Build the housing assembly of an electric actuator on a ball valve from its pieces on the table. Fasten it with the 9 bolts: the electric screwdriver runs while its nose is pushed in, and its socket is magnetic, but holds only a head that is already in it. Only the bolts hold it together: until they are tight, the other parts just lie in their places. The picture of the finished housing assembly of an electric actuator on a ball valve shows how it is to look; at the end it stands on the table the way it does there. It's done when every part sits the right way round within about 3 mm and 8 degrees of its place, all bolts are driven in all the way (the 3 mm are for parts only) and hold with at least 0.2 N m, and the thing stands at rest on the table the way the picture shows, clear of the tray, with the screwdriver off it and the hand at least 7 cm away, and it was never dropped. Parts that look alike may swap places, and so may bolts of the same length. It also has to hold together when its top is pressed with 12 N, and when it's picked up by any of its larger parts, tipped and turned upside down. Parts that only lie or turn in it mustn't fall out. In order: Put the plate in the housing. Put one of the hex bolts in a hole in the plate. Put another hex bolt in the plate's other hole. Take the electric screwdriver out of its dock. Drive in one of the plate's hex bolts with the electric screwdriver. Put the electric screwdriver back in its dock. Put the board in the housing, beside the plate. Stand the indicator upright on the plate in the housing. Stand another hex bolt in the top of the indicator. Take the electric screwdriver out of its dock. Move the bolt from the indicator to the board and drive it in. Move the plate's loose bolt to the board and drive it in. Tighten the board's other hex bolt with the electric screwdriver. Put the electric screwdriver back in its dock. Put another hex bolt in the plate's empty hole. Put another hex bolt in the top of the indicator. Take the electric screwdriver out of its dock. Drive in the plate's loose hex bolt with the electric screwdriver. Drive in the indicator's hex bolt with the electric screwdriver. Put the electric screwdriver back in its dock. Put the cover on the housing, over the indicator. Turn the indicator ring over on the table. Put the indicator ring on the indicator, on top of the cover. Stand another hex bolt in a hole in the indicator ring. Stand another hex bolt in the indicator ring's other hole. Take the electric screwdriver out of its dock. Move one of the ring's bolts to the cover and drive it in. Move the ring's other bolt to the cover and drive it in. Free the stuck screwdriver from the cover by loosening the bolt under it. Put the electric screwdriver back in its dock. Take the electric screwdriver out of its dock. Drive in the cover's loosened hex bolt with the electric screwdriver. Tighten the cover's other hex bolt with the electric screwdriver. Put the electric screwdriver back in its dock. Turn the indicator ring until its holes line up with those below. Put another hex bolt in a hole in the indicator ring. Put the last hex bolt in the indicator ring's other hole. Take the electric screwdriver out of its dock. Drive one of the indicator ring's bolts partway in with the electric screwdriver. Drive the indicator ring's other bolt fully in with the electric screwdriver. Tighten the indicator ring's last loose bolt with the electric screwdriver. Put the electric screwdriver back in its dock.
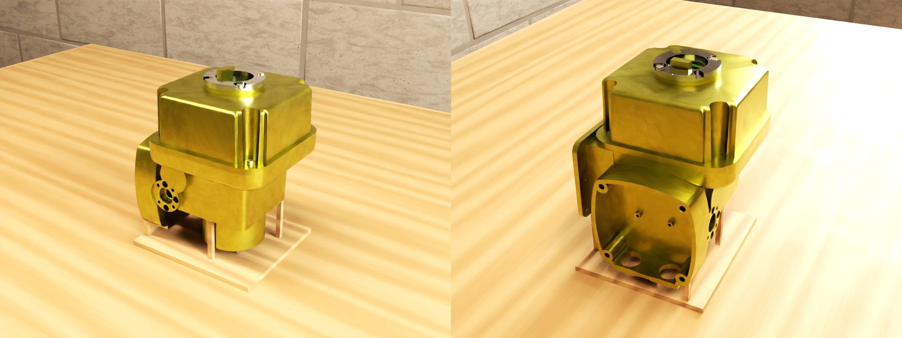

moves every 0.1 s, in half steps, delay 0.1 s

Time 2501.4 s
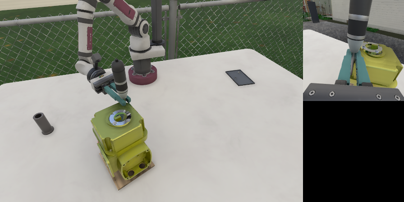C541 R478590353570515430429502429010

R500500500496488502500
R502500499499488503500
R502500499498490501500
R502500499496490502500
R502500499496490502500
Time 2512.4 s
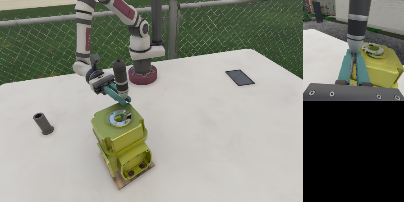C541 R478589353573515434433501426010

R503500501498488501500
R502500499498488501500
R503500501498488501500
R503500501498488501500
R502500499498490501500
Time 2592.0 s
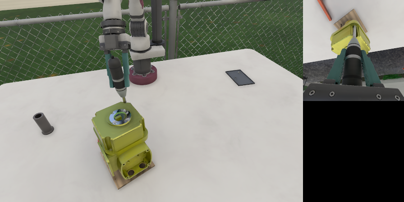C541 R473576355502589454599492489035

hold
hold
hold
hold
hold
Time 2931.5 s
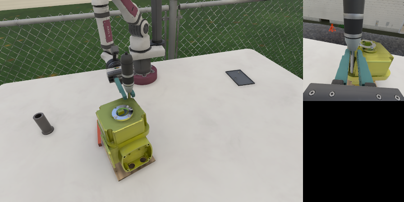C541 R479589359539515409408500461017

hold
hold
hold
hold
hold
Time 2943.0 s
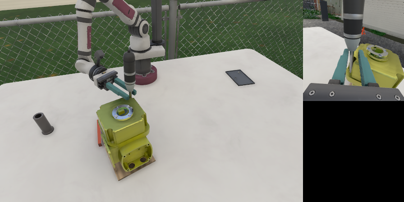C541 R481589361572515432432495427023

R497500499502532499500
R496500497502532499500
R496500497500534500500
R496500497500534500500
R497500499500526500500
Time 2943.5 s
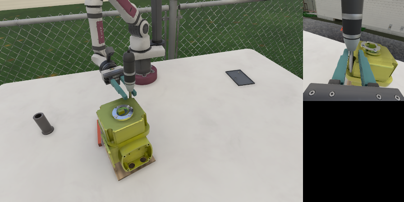C541 R480589360548515414413496450023

R499500498500514500500
R500500500
hold
R500500500500500500477
hold
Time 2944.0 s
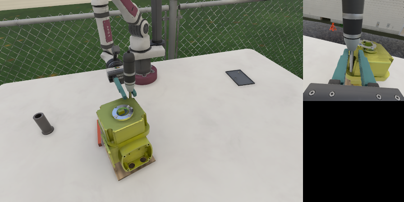C541 R479590360540515410409496459023

hold
hold
hold
hold
hold
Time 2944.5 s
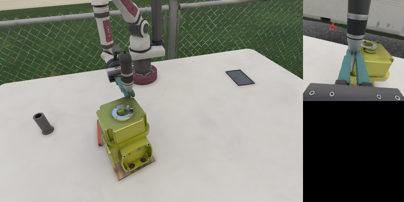C541 R479590360540515410409496459009

hold
R499498498502494499500
R500498500502482499500
R501498502499476498500
R501498502497476499500
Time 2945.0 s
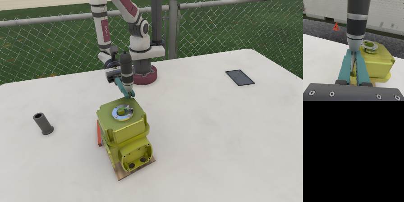C541 R480590360549516414413496450009

R501500502500474500500
R501500502500472500500
R501500502500472500500
R502498504500472500500
R502498504500474500500
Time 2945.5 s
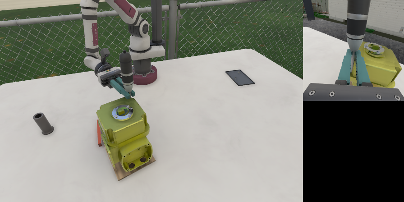C541 R480590361569515429429496430009

R501498502501474497500
R501498502501472497500
R502498504500472500500
R501500502500474500500
R501500502500474500500
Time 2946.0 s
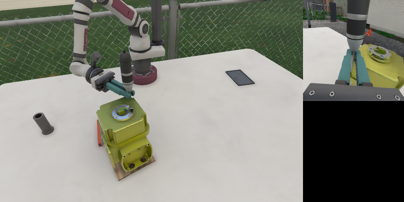C541 R481589362585515450450496414010

R502500504502472499500
R502500504502472499500
R501500502500480500500
hold
R500500500502498499500
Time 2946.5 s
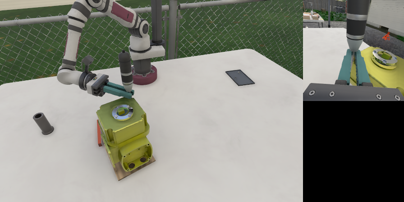C541 R481589362594515470470495405009

hold
hold
hold
hold
hold
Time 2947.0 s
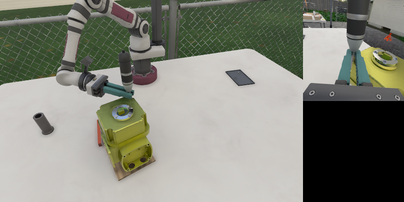C541 R481589362594515470471496404009

hold
hold
hold
hold
hold
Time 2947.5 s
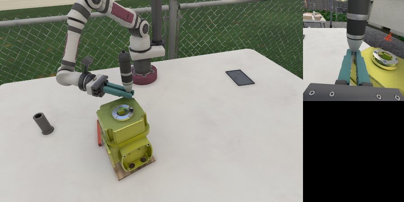C541 R481590362594515470470496405009

R501498502502500499515
R503498501500502500513
R502498499500506500500
R499500498500520500500
R498500496500532500500
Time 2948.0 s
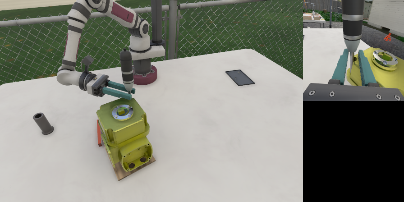C541 R482589362593515467467495406022

R497500495500536500500
R497500495502536499500
R495500496502538499500
R495500496503538501500
R496500497503538501500
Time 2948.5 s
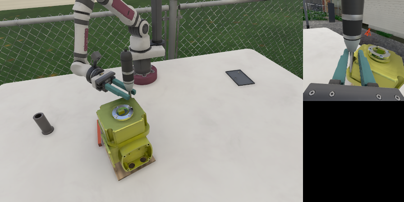C541 R480589361577514438438496422022

R496500497502538499500
R496500497501536497500
R498500496501536497500
R498500496502538499500
R497500499500534500500
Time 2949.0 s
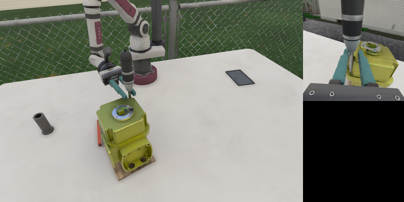C541 R479589360552515416415498448022

R498500501500520500500
hold
hold
R499500498500498500477
hold
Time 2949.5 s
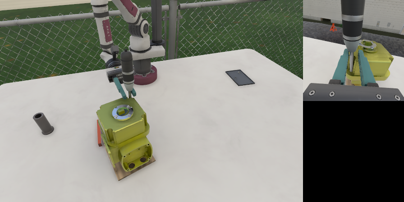C541 R479589360541515410409498459022

hold
hold
hold
hold
hold
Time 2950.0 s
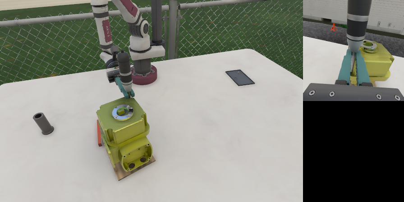C541 R479590360541515410409498458009

hold
R498500501500498500500
R500500500500488500500
R500500500502478499500
R498500501502472499500
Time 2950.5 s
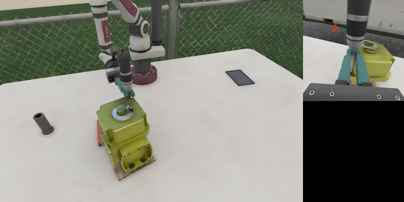C541 R480590360547515413412498452010

R499498503500472500500
R499498503500472500500
R499498503500474500500
R499498503500474500500
R499498503500472500500
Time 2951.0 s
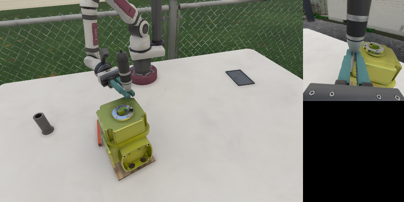C541 R480590361568515428427498431010

R499498503500472500500
R497498504500472500500
R499500503500472500500
R499498503500472500500
R499498503500474500500
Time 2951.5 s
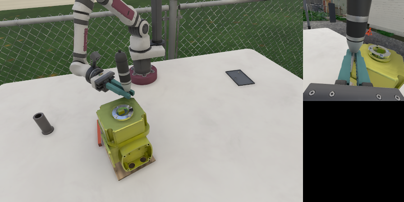C541 R481589361585515449449498414010

R501498502500474500500
R501500502500474500500
R500500500500478500500
R498500501500488500500
R500500500500496500500
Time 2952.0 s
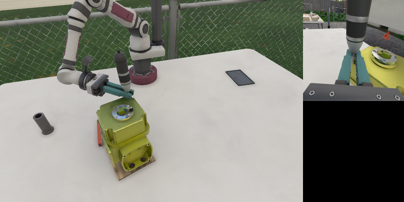C541 R481589362594515470470498405010

hold
hold
hold
hold
hold
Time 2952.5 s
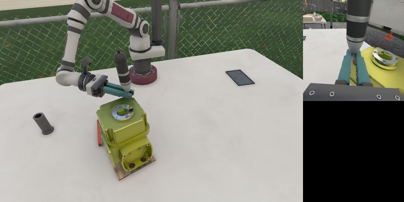C541 R481589362594515471471498404010

hold
hold
R497500499500502500514
R496500500500500500513
R496500500503502501500
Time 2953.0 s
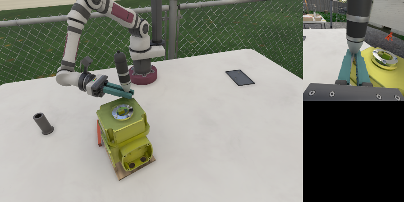C541 R481589362594515470470498405010

R497500499503514501500
R499500498502526499500
R498500496502532499500
R498500496502534499500
R498500496502534499500
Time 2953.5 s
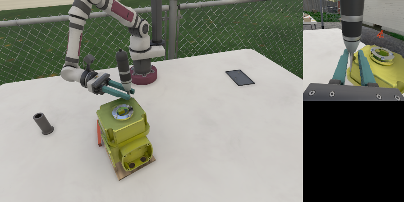C541 R480589362587515454453499412023

R498500496502532499500
R498500496502532499500
R496500497502534499500
R496500497502534499500
R498500496502532499500
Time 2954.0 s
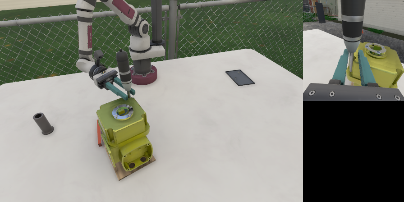C541 R479589361569515429428501430023

R498500496502532499500
R496500497500534500500
R496500497500534500500
R496500497502532499500
R497500499502520499500
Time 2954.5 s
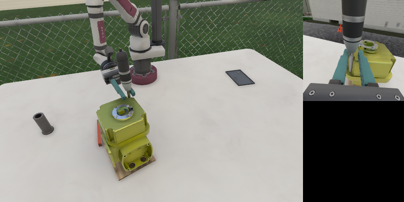C541 R478589360545515412411502455023

hold
hold
R500500500500500500477
hold
hold
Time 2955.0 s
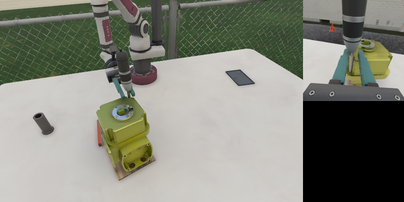C541 R478590360539516409408503461023

hold
hold
hold
hold
hold
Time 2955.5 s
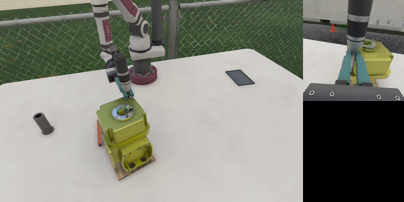C541 R479590360540516409408503460010

hold
R496500497500490500500
R499500498498478501500
R500500500498472501500
R500500500498472501500
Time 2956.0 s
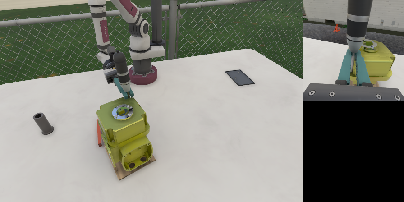C541 R479590360549515414413503450010

R500500500498474501500
R498500501499474503500
R498500501501472502500
R500500500500470500500
R500500500498472501500
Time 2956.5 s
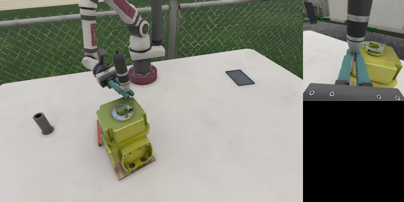C541 R480590361571515431430504429010

R500498500498472501500
R500498500498472501500
R500498500500472500500
R501498502500472500500
R501498502500472500500
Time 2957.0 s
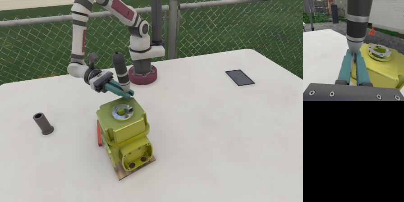C541 R481590361587515452451503413010

R498498501500472500500
R498500501498472501500
R498500501498482501500
hold
hold
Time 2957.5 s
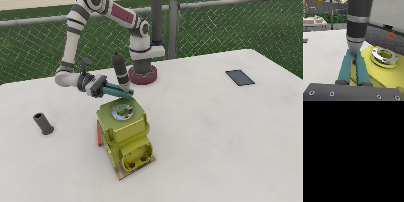C541 R481589362595514472472503404010

hold
hold
hold
hold
hold
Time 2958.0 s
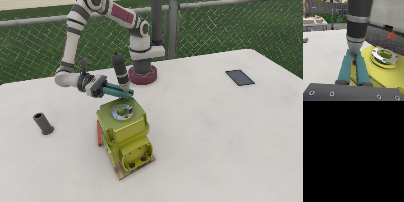C541 R481589362595515472471503404010

hold
hold
hold
R497500499501500502514
R496500500498500501513
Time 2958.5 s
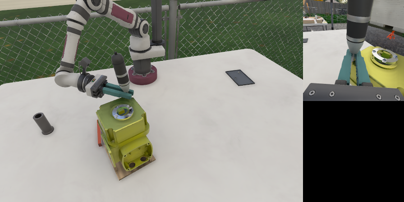C541 R481589362595515472471503404010

R494498501496506502500
R496500500498518501500
R499500498500530500500
R498500496502534499500
R497500495503534501500
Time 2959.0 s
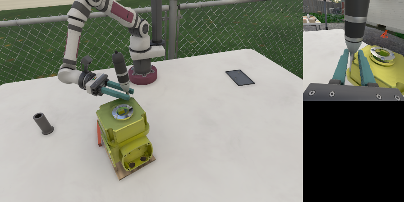C541 R480589362589514458457502410023

R497502495503534501500
R498500496502536499500
R498500496502536499500
R498500496502534499500
R498500496502534499500
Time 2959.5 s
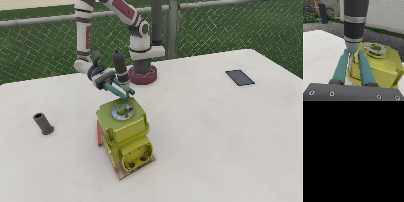C541 R479589360571515432431504428023

R496500497500534500500
R496500497500534500500
R496500497499534498500
R496500497501534497500
R497500499502530499500
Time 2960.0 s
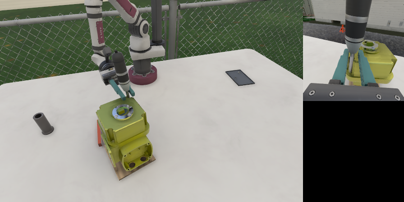C541 R478590360547515413412505453023

R497500499
hold
R500500500500500500500
R500500500500500500477
hold
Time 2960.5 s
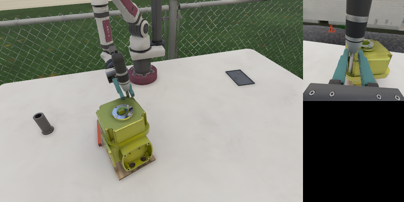C541 R478590360537515409407505463023

hold
hold
hold
hold
hold
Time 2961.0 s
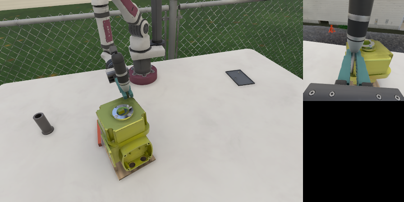C541 R478590360538515409407506463010

hold
R497500499499496503500
R499500498499484503500
R500500500499476503500
R498500501499472503500
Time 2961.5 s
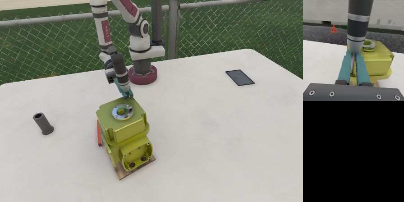C541 R478590360546515412411506455010

R498500501499470503500
R500500500499470503500
R500500500499472503500
R500500500496472502500
R498500501496472502500
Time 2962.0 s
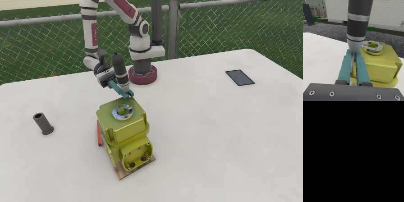C541 R479590360568515428427506432009

R498498501497470504500
R500498500497470504500
R500498500497472504500
R498500501498472501500
R498500501498472501500
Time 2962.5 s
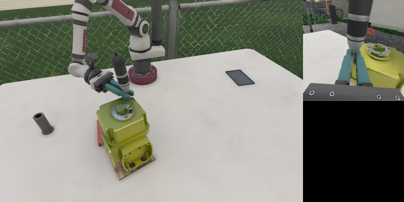C541 R480590361585515450449506414010

R501500502499470503500
R501500502497470504500
R500498500498474501500
hold
R499498498
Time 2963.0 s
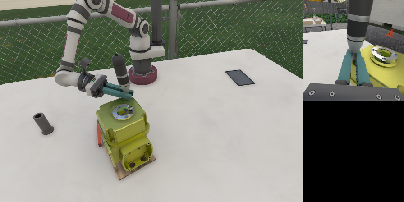C541 R481589362595515474472506404010

R499500498496500502500
hold
hold
hold
hold
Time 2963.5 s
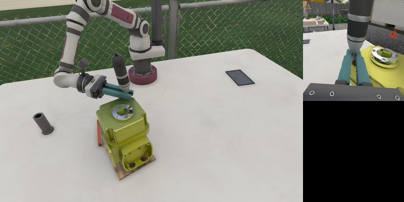C541 R481589361595515474473506404010

hold
hold
R497500499498500501514
R496500500496500502500
R496500500496502502500
